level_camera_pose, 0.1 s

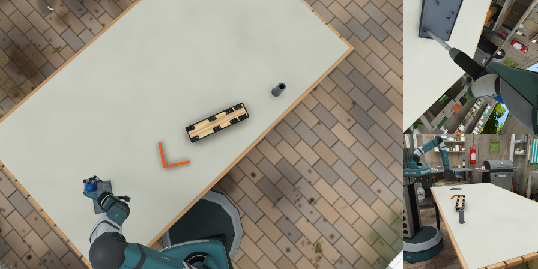R -470 1211 -34, -29 28 91, -90 25 -37, 0, tips 36 63 103, 20 35 71, 5 36 70. Base. Camera 1386, 1 99 11, 100 -1 0
R383803241471528591410525463000t500500500i500500500m500500500 B500500500

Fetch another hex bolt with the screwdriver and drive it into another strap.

R382803243471528592410525464000t498503499i501510487m501509484
